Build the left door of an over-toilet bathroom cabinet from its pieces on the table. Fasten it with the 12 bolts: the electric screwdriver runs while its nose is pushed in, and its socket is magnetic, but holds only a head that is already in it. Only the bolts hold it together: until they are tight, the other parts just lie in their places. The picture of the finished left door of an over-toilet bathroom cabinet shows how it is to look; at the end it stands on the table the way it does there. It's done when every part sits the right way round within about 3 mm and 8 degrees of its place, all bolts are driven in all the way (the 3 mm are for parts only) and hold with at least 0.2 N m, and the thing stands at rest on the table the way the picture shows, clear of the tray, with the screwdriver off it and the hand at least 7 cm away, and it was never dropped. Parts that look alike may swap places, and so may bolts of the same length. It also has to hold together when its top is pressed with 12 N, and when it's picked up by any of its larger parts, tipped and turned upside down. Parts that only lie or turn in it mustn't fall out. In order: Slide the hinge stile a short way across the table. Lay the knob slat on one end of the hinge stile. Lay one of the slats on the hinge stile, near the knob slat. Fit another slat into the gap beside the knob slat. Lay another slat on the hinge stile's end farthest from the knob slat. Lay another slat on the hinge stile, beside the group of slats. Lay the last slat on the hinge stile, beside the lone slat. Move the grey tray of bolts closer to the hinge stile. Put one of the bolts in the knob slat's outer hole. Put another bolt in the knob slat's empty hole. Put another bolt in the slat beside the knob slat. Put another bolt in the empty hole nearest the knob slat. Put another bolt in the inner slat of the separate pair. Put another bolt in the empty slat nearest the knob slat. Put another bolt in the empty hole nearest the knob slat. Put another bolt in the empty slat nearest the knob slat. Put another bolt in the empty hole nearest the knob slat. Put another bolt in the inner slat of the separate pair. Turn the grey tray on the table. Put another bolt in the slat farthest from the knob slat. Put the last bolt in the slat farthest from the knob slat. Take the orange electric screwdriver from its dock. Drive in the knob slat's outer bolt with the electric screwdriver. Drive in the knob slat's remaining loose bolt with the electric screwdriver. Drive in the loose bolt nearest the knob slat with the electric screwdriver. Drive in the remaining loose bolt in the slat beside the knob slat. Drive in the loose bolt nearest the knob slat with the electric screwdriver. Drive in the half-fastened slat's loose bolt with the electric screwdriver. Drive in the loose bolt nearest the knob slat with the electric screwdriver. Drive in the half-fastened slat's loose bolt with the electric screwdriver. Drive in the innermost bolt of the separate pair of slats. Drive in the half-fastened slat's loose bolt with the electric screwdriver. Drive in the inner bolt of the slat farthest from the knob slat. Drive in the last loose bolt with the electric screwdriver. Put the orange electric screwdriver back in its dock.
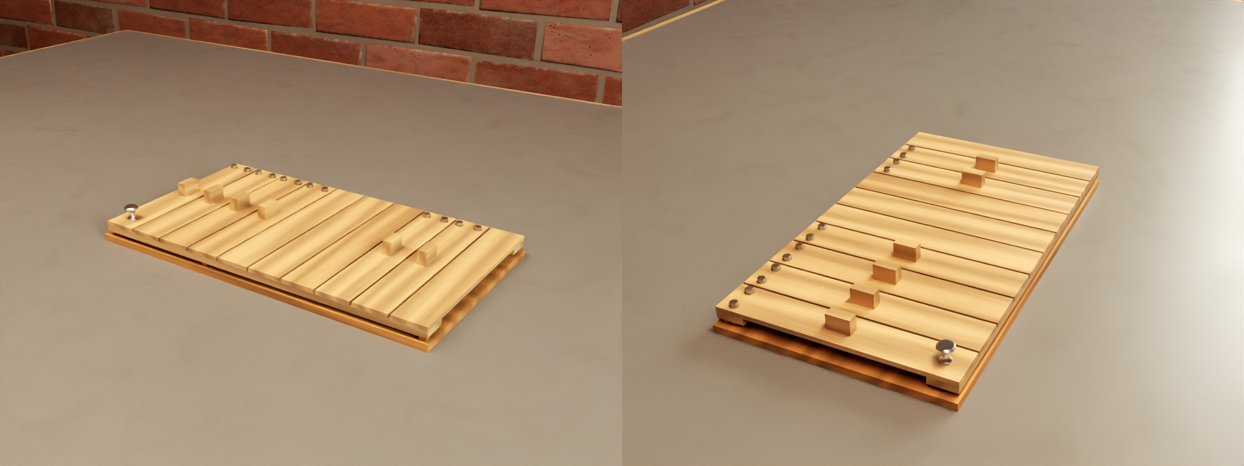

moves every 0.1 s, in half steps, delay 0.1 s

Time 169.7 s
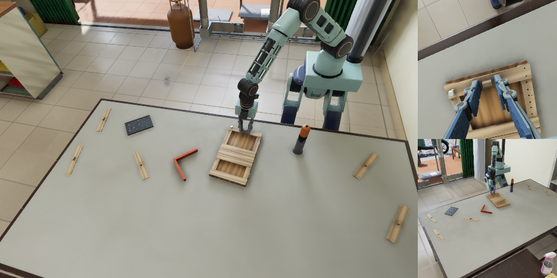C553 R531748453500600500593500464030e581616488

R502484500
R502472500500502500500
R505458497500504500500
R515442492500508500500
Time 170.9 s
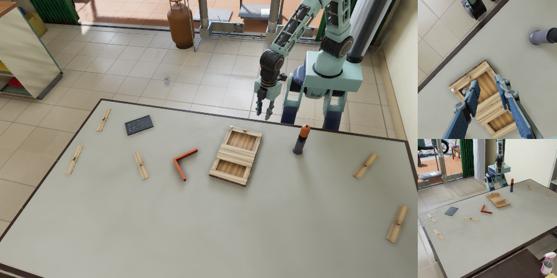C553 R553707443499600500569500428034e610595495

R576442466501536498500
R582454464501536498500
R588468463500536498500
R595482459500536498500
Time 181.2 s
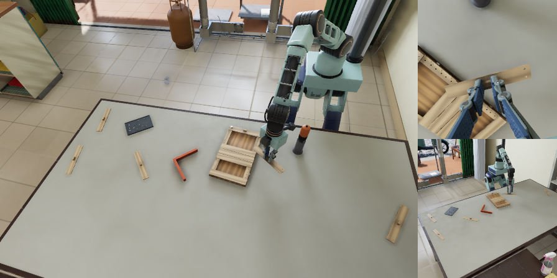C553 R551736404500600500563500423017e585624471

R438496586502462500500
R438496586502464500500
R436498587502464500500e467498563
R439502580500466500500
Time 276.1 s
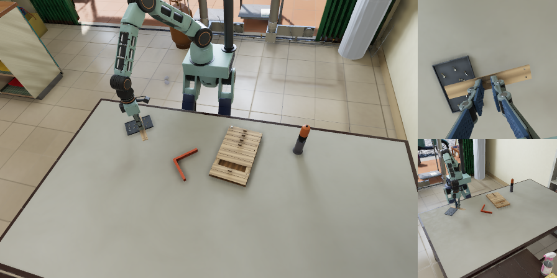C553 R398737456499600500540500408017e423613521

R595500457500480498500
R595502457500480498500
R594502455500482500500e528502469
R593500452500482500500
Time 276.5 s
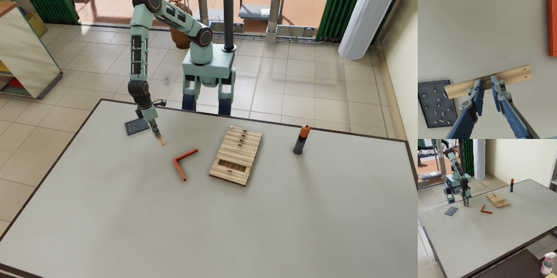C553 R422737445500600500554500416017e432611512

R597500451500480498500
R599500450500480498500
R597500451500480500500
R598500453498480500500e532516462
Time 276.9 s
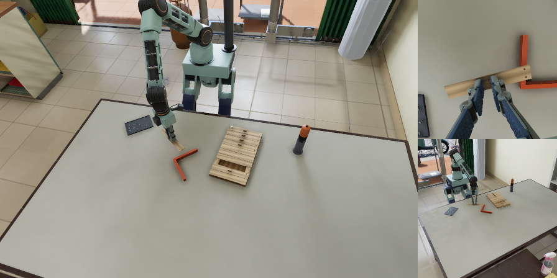C553 R441737435500600501565500424017e437613506

R599500457498480500500
R597498457498482499500
R601500456500480498500
R599502457500480500500
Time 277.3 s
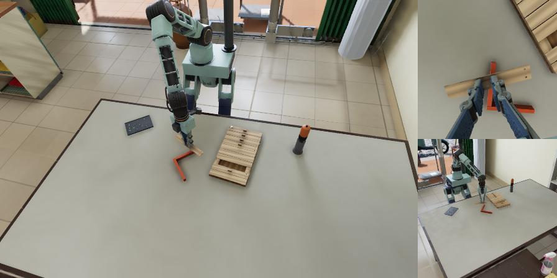C553 R465737424500600500577500436017e448618495

R595500457498480500500e542528459
R596498455498480500500
R594498455500482500500
R598498453500482498500
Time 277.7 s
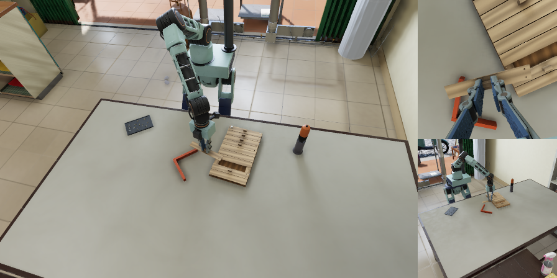C553 R487736415500600501586501448017e458625486

R595500451498480499500
R586502455498482500500e551548463
R576510464498486500500
R559518472498488499500
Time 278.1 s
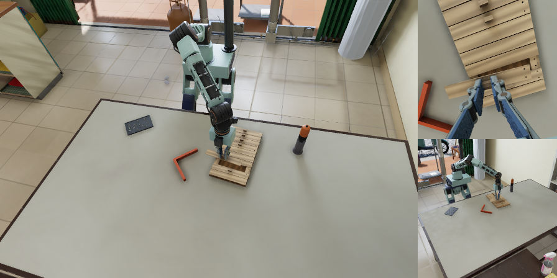C553 R506737405500600501592501460017e470635478

R539524483500492498500
R520528489
R509530494
R501526498
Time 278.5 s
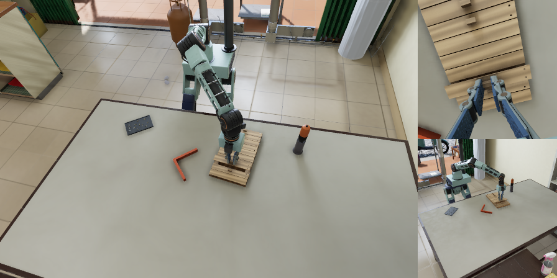C553 R511742402500600501593500463017e474641475

R500516498498498500500
R500508498
R500502500500500500500
hold
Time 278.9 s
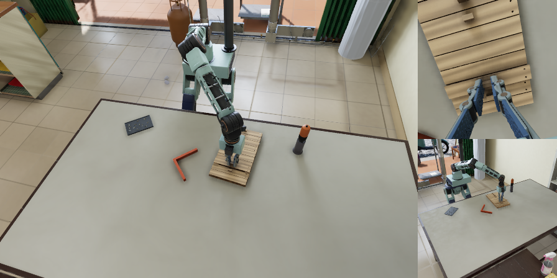C553 R511745402500600500593500464017e474643474

hold
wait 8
R500502498
R500506498
R500510500
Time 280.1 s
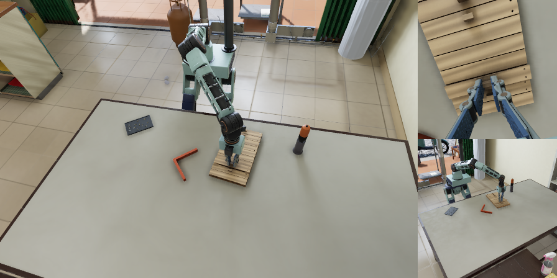C553 R511746402500600500593500464017e474643474

R498510500
R498510500
hold
hold
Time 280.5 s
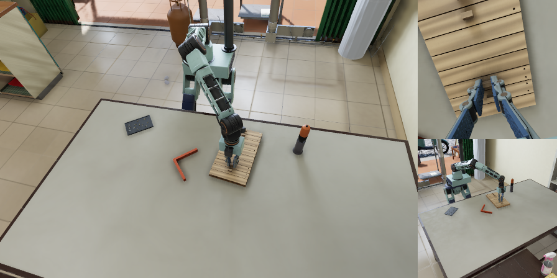C553 R511747402500600500593500464017e474644474

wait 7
R498502500500500500514
R498502500500500500513
hold
hold
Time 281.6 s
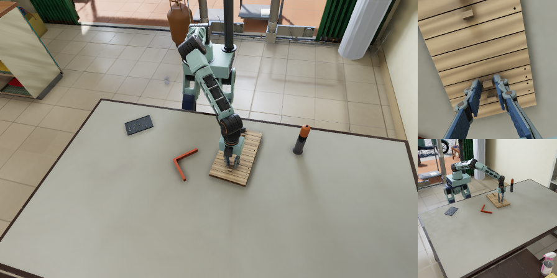C553 R511748402500600500593500464030e474644474

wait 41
R500498500
R500492502
R500480502
R500466500
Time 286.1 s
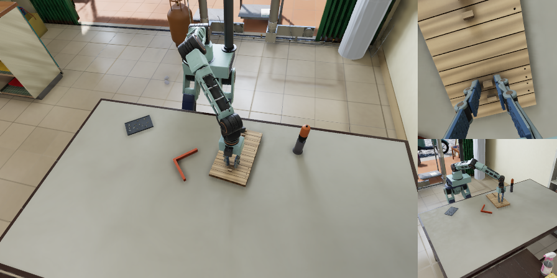C553 R511747402500600500593500464030e474643474

R491458504500502500500
R478456513500506500500
R458462524502508500540
R438474535502512500540e451454526
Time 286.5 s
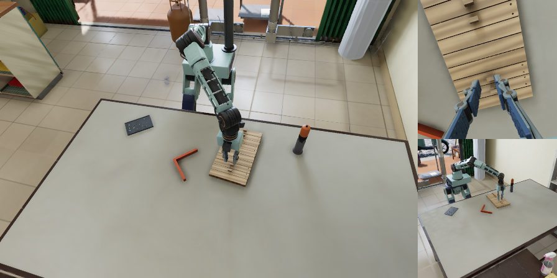C553 R509739404500600500593500462030e472637477

R420486543500514500540
R411496549500516500540
R406502553502518501540
R402502554502518501536e444464542
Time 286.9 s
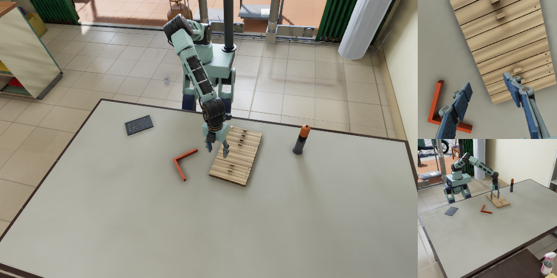C553 R493735413500600499588499453075e461625485

R406500553502516500500
R404498557502516500500
R404498557502518500500
R406500553502518500500
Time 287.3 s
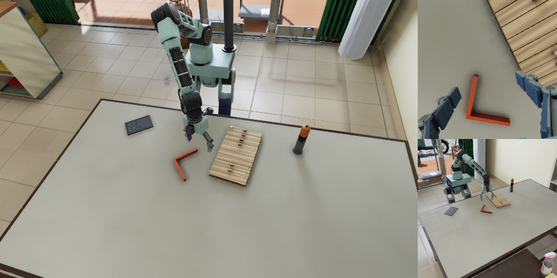C553 R469735426500600500580500440111e447615498

R405504551502518500500
R403506551500516502500
R404506555500516502500e460486542
R406500555502518500500
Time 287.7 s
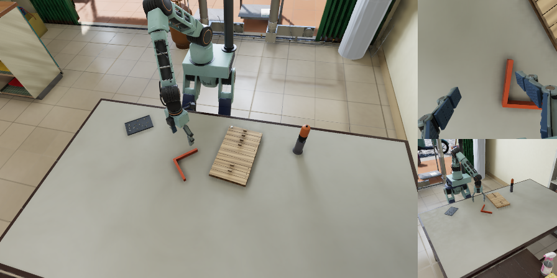C553 R448736438500600500572500430111e439611507

R404498555502518500500
R404498557500516502500
R408500556500516502500
R409496552500518500500
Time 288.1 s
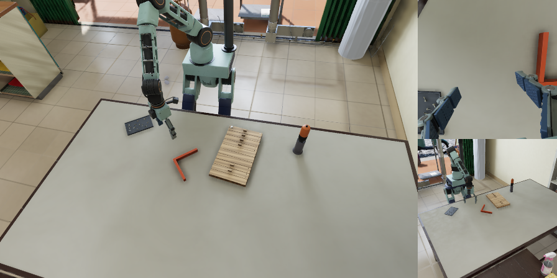C553 R429736449500600500563500422111e434608515

R409494552502518500500
R408496554502518500500e470500540
R408498556500518500500
R410498556500516502500
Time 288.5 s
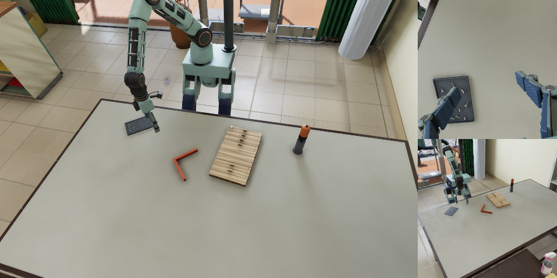C553 R409735460501600500552500414111e428607524

R415502549500516502500
R422510543500514502500
R436518535502512500500e469518515
R458522522500508500500
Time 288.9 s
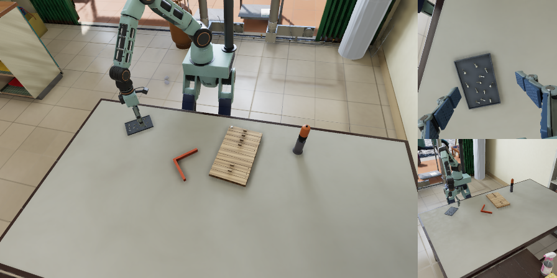C553 R390736471500600500541500409111e422609530

R476522512500504502500
R492516502
R500512498
R500506498500500500500
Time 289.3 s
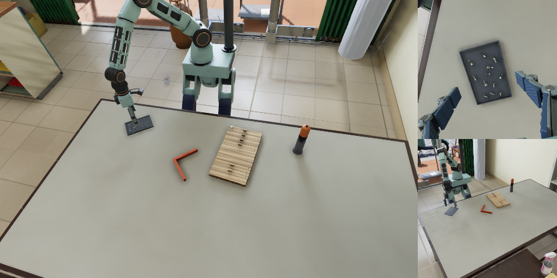C553 R384740474500600500538500407111e418612530

hold
hold
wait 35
R500502502
R500506502
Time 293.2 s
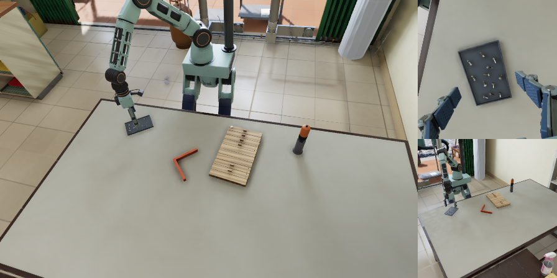C553 R384741474500600500538500407111e418612530

R500514502
R500524500
R500532502
R499538502
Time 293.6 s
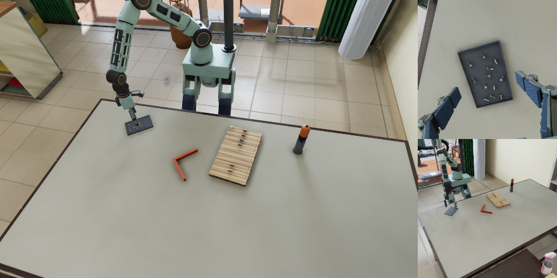C553 R384745474500600500538500407111e416615529

R501538504
R502530500
R502520501
R500512500
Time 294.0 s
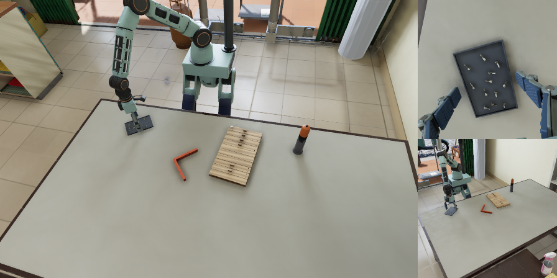C553 R385752475500600500538500407111e414617527

R498506500500500500470
hold
hold
R500500502
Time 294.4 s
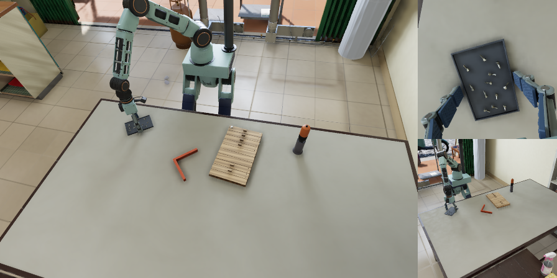C553 R384753475500600500538500407097e414618526

hold
hold
hold
hold
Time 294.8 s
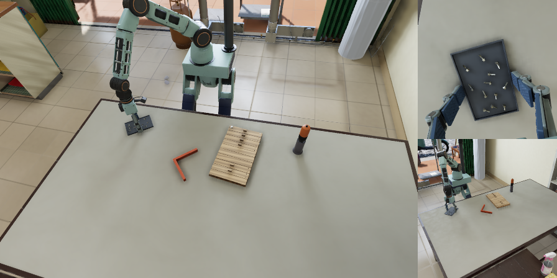C553 R384753475500600500538500407096e414618526

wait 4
R500498502
R500494502
R500488500
R501482498
R499476496
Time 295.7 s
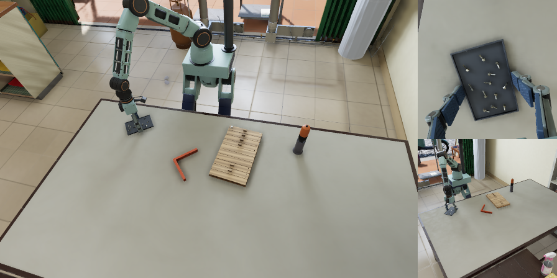C553 R384753475501600501538501407096e414618526

R498472499
R498474500
R500482500
hold
